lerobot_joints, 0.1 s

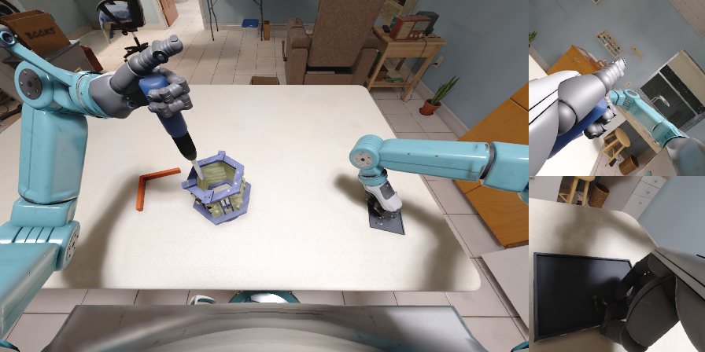R joints 88 48 -107 99 83 -103 -155, 404 -349 10, 9 -13 -99, -84 -55 0, 3, tips 18 34 107, 19 60 108, 6 44 74. L joints 44 36 -10 115 131 -76 47, 355 117 391, -77 -64 2, -64 77 1, 0, tips 66 -95 80, 22 -46 80, 5 -40 76. Torso joints 241. Base. Head 0 55. Camera 168 0 524, 57 0 -82, 0 -100 0
{"right_j1.pos": 87.7, "right_j2.pos": 47.7, "right_j3.pos": -106.8, "right_j4.pos": 99.1, "right_j5.pos": 82.8, "right_j6.pos": -103.1, "right_j7.pos": -155.2, "right_grip.pos": 3, "right_thumb_x.pos": 17.7, "right_thumb_y.pos": 34.0, "right_thumb_z.pos": 106.6, "right_index_x.pos": 18.6, "right_index_y.pos": 59.7, "right_index_z.pos": 107.6, "right_middle_x.pos": 6.3, "right_middle_y.pos": 43.7, "right_middle_z.pos": 74.3, "left_j1.pos": 44.3, "left_j2.pos": 35.5, "left_j3.pos": -9.8, "left_j4.pos": 115.1, "left_j5.pos": 131.0, "left_j6.pos": -76.4, "left_j7.pos": 47.4, "left_grip.pos": 0, "left_thumb_x.pos": 66.3, "left_thumb_y.pos": -94.5, "left_thumb_z.pos": 79.8, "left_index_x.pos": 21.7, "left_index_y.pos": -45.9, "left_index_z.pos": 80.5, "left_middle_x.pos": 4.7, "left_middle_y.pos": -39.6, "left_middle_z.pos": 75.9, "t1.pos": 240.8, "forward.pos": 0.0, "left.pos": 0.0, "turn_left.pos": 0.0, "pan.pos": 0.1, "tilt.pos": 55.1}

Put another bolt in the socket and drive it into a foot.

{"right_j1.pos": 87.7, "right_j2.pos": 47.8, "right_j3.pos": -106.8, "right_j4.pos": 98.6, "right_j5.pos": 82.6, "right_j6.pos": -103.0, "right_j7.pos": -155.8, "right_grip.pos": 2, "right_thumb_x.pos": 17.7, "right_thumb_y.pos": 34.2, "right_thumb_z.pos": 106.3, "right_index_x.pos": 18.5, "right_index_y.pos": 59.7, "right_index_z.pos": 107.6, "right_middle_x.pos": 6.3, "right_middle_y.pos": 43.8, "right_middle_z.pos": 74.5, "left_j1.pos": 44.5, "left_j2.pos": 35.6, "left_j3.pos": -9.9, "left_j4.pos": 115.1, "left_j5.pos": 130.9, "left_j6.pos": -76.5, "left_j7.pos": 47.4, "left_grip.pos": 0, "left_thumb_x.pos": 64.4, "left_thumb_y.pos": -95.6, "left_thumb_z.pos": 79.9, "left_index_x.pos": 21.9, "left_index_y.pos": -45.8, "left_index_z.pos": 76.2, "left_middle_x.pos": 4.8, "left_middle_y.pos": -40.6, "left_middle_z.pos": 71.0, "t1.pos": 240.9, "forward.pos": 0.0, "left.pos": 0.0, "turn_left.pos": 0.0, "pan.pos": 0.1, "tilt.pos": 55.1}
